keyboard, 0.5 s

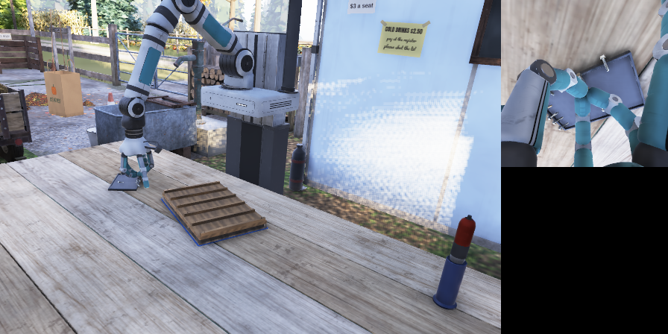R -384 502 1215, 1 100 0, -97 1 -26, 2, tips 0 -8 132, 102 -33 138, 7 8 134, -7 5 133, -102 -33 138. Base. Camera 1293, 2 34 94, 100 -5 0

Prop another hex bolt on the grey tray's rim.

> d5 f4 w4 e8 x2
